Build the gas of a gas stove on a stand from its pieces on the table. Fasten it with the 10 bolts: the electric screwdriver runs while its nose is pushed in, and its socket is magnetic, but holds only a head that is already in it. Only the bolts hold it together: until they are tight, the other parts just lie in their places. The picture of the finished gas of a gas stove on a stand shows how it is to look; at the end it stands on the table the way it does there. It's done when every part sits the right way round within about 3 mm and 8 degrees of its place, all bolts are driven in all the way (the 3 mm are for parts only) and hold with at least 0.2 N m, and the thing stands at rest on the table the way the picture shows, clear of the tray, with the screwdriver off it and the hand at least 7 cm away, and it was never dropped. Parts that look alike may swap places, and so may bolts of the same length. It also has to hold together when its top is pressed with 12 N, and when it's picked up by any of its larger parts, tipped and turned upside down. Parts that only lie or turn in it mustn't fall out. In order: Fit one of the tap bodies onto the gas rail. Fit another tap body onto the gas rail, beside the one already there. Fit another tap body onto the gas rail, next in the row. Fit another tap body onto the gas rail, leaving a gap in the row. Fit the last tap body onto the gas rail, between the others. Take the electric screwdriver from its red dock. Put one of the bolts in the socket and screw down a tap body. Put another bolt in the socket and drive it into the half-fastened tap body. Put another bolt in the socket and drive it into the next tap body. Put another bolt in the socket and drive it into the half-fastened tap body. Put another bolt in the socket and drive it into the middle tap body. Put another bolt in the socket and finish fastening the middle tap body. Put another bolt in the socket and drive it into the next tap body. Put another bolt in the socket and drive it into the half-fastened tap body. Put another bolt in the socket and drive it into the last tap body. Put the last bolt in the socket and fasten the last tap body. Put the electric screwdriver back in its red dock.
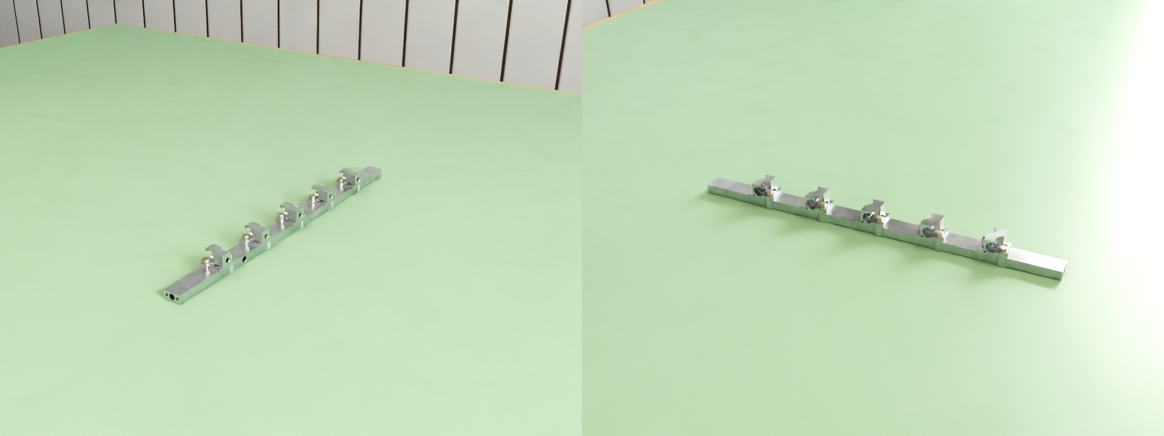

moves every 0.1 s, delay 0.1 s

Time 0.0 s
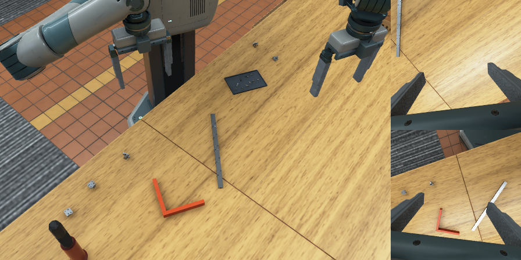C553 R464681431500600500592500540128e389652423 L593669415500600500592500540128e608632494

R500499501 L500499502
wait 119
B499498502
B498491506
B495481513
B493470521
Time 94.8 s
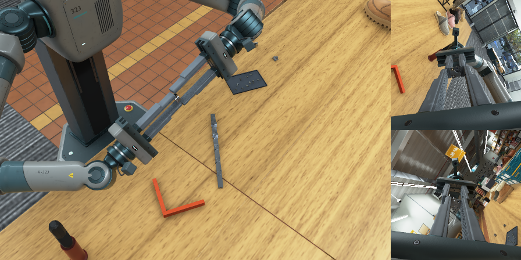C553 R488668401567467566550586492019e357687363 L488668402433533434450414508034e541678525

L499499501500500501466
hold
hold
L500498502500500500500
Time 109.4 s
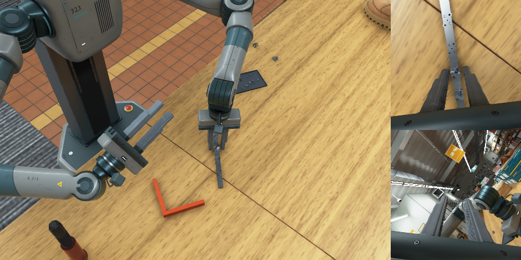C553 R482671396568467566550586492034e352687363 L518753423500600499400500493031e533672507

L500488501
L500481502
L502476506
L504472512
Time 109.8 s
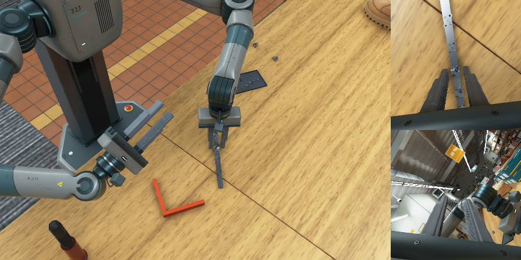C553 R482671396567467566550586492034e352687363 L518750423500600499400500493031e533671507

L507474523
L510480535500500500504
L515487547e520489542
L518493557500500500497
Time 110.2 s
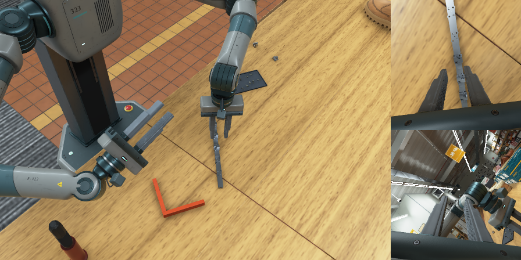C553 R482671396567467566550586492034e352687363 L521742430500600499400500493035e536666512

L520497565
L521499570501499501500
L522499572
L523498573
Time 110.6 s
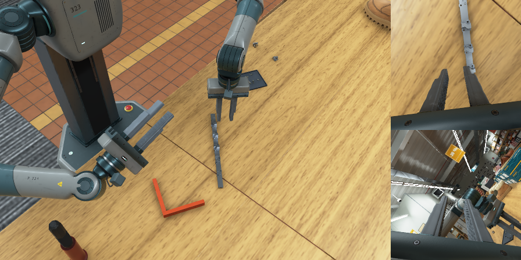C553 R482671396567467566550586492034e352686363 L527741449500600499400500493032e543664530

L523497573
L523497571
L523497571500499500505
L522497571e500497570
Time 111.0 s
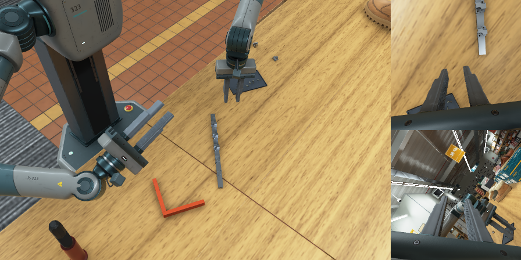C553 R482671396567467566550586492034e352686363 L534741470500600499400500492032e547664552

L522497571501499500497
L522496570
L522496570
L523497570
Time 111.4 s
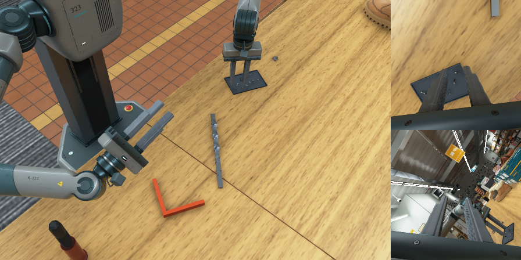C553 R482671396567467566550586492034e352686363 L540740492500600499400500492034e547663574

L524497570
L525497569e480499564
Re503498499 L525496569
L524496569
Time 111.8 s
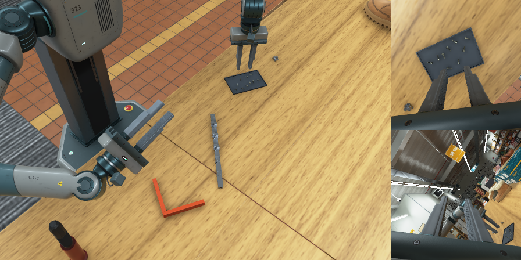C553 R482671396568467566550586492034e352687363 L548739513500600499400500491034e542664595

L523497570501499500500
L522499571
L522499572
L521498572
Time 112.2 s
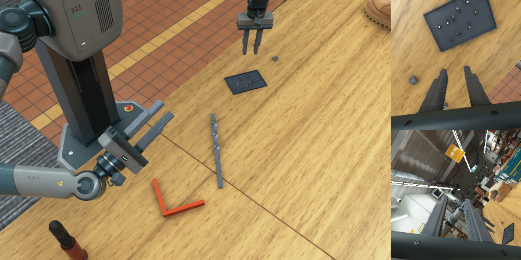C553 R482671396568467566550586492034e352686363 L555739534500600500400500491034e533664614

L520499570500499500500
L519501565
L517505556
L514510543
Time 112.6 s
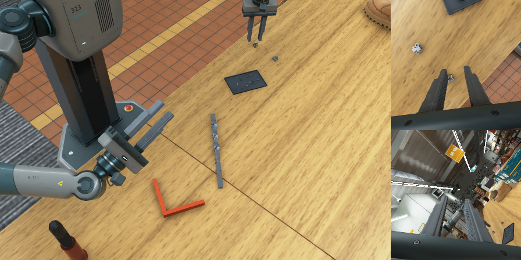C553 R482671396568467566550586492034e352686363 L561739555500600499400500490034e523666629

L510515530
L505519518
L502518510
L500514504
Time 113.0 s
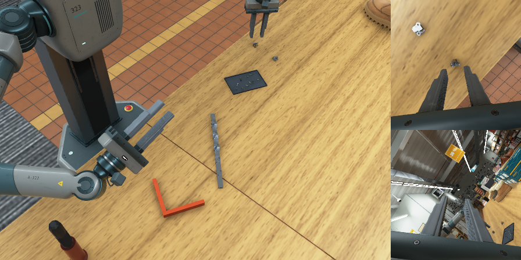C553 R482671396568467566550586492034e352686363 L565744564500600500401500490034e518667634

L499509502
hold
L499501500
hold
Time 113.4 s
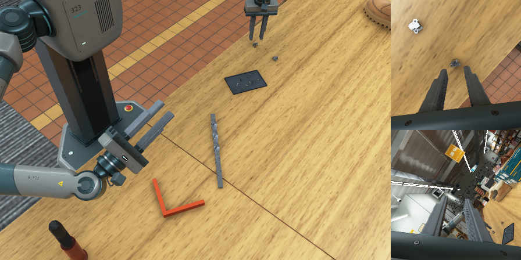C553 R482671396568467566550586492034e352686363 L565747565500600500401500490034e517667635

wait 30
L499500500
L498503500500499500500
L498507500500498500500
L498511500500497500500
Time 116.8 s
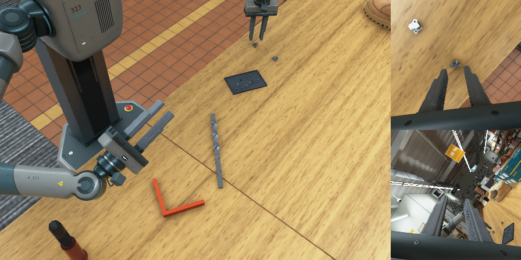C553 R482671396568467566550586492034e352686363 L565747565500600500401500490034e517667635

L498513500500496500503
L498513500
L498510500500497500497
hold
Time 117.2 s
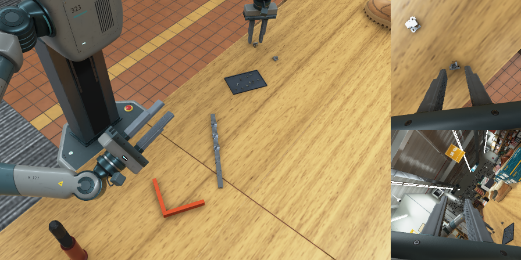C553 R482671396568467566550586492034e352686363 L564751565500600500401500486037e518668634

hold
hold
hold
L499499501500500500467
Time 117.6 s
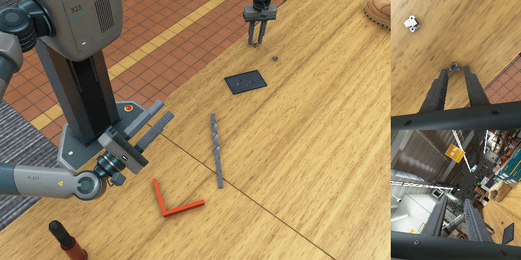C553 R482671396568467566550586492034e352686363 L564753565500600500401500485033e518668634

hold
hold
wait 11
R500500503498500499500 L500498500
R502502507495500498500 L500495500
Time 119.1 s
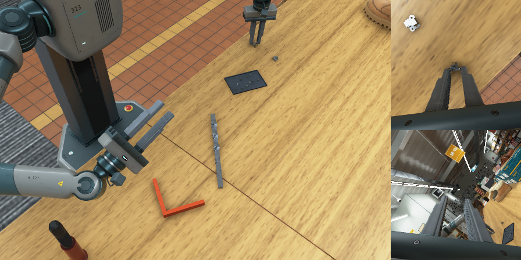C553 R482671396568467566550586492034e352686363 L564753565500600500401500485022e518668634

R506506516490500495500 L501489500
R510512527483500491500 L500481500
R515519539474499486500 L498475496500501501500
R519526549467499482500 L494471490499502503500
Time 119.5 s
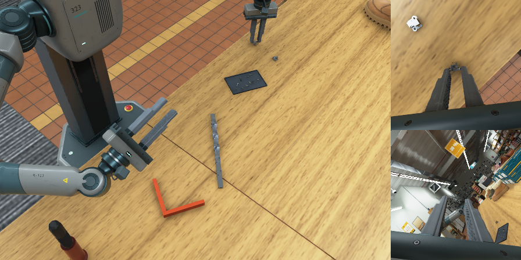C553 R484673401566471569555582482034e354686363 L564749565500600500401500485022e518668634

R523530556462497478500 L488470479498504506500
R525531559460496476500e544503501 L481472466497507510500e517493481
R527531560459494474500 L473474453495510513500
R528531560459492473500 L467477442494512516500
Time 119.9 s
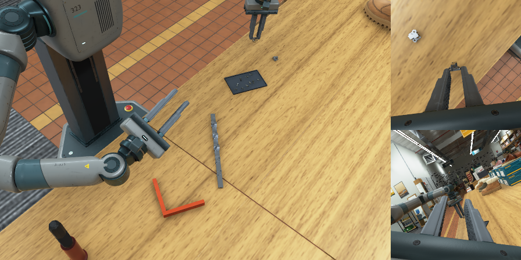C553 R491682418559486580572555457034e365689363 L561741558493600498401493489022e520667632

R529532560460490472500 L462479436493513518500
R529532561462488471500e559498508 L459480434491513520500e531495456
R528532561463486470500 L457480433490513520500
R527532561464484470500 L457479434489513520500
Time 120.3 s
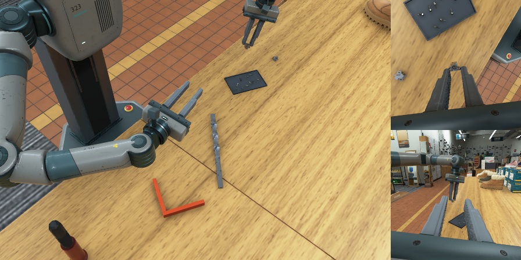C553 R500692436548504587587511452034e381689365 L550735539474596493403475504022e528665621

R526532561466482469500 L457478433489513519500
R528532561467480469500 L457478434488513519500
R529533561469479469500e570496527 L458478434488512519500e522502451
R528534562470477469500 L459478435487511519500
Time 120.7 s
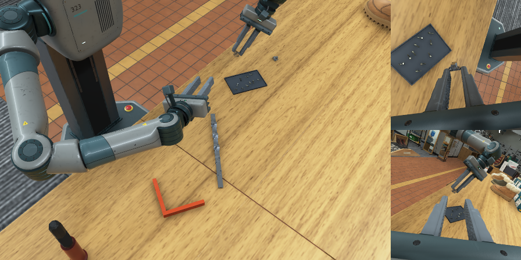C553 R509702455535522591590467473034e400689370 L538729519454588487412457521022e536664608

R526532560473477471500 L461479437487510518500
R523529557477478474500 L464481442487509516500
R521523550481482479500 L469484451489508514500
R516518542487486484500 L477487463491505510500
